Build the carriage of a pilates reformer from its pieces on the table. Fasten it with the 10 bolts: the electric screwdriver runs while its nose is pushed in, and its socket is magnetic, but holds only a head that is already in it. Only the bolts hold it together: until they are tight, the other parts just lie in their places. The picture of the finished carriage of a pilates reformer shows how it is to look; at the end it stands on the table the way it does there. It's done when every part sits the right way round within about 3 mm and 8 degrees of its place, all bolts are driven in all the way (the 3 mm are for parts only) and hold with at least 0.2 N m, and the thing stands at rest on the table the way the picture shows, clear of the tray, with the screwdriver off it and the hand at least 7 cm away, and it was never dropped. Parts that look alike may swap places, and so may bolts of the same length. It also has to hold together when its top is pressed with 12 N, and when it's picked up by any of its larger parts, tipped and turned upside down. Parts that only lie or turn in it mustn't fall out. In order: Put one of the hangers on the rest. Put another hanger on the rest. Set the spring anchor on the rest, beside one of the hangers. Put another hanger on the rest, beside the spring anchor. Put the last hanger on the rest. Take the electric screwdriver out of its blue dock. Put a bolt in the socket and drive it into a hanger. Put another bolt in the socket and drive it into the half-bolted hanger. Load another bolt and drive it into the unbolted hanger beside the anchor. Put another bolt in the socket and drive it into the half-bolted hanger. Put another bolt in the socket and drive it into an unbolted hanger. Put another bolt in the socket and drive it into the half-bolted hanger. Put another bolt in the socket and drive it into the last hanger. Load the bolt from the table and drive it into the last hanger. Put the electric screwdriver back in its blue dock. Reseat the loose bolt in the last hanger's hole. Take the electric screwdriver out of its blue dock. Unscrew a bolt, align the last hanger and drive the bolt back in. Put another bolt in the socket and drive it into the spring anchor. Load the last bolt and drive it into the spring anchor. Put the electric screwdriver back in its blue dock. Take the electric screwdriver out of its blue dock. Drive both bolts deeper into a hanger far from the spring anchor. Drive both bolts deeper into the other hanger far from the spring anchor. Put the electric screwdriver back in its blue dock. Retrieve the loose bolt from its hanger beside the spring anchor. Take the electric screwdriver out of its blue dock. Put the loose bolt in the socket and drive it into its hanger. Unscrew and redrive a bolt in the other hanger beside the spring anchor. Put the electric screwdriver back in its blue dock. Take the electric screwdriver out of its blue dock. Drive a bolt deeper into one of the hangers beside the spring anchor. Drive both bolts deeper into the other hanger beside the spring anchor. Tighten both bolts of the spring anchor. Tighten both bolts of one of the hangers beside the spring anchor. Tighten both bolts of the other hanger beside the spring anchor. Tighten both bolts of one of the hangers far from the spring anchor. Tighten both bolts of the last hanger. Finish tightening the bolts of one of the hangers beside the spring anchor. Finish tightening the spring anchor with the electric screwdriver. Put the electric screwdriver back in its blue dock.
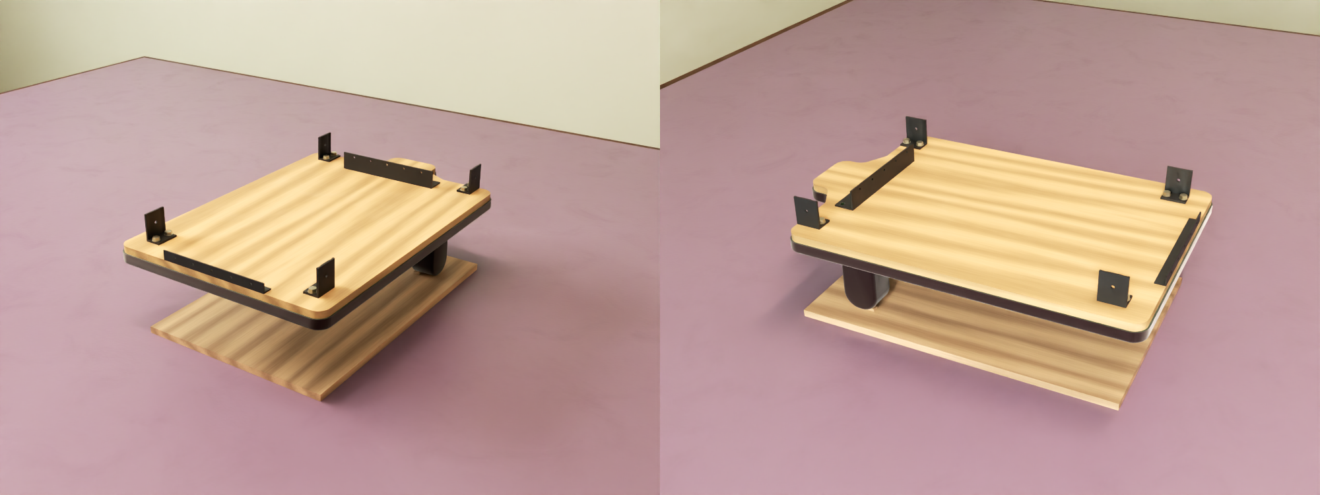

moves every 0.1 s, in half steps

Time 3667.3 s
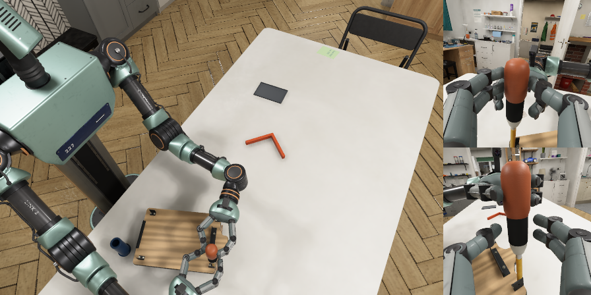C556 R482720302562502578578501438043t500470645i512530647m488530646e385707306 L484708305470500405405496530027t500521644i512477646m488477646e439713410

R498492504 L497494502
R498492504500504500500 L500492503500504500500
R498490504500506500500 L500490503500506500500i500527489
R496492505500508500500 L500490503500508500500
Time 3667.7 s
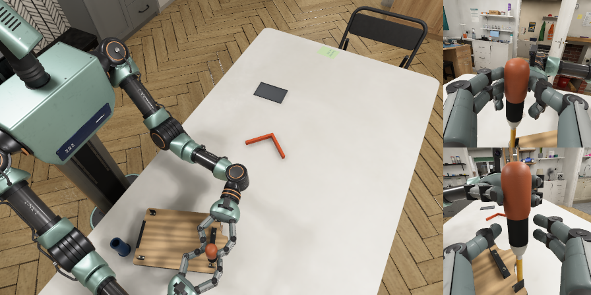C556 R482719303564502577577501436043t500470645i512530647m488530646e383709307 L484707305467500406406496533027t500521644i512477646m488477646e440712410

R497490502500508500500 L498490504500508500500
hold
L500494503t500470485
R498498504
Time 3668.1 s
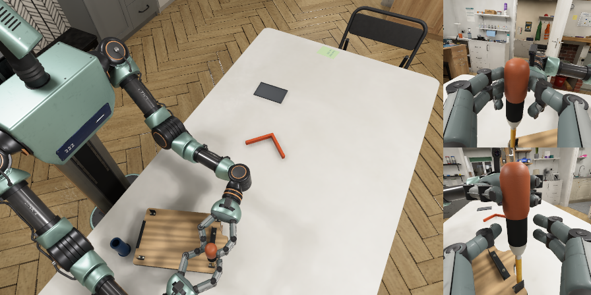C556 R482718302566502575575501434043t500470645i512530647m488530646e381712308 L485706305464500407407496536027t500521644i512477646m488477646e442709409

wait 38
Lm500526489
hold
hold
hold
hold
hold
hold
hold
hold
hold
hold
hold
hold
hold
R492496503 L492498503
R486498505 L486498505
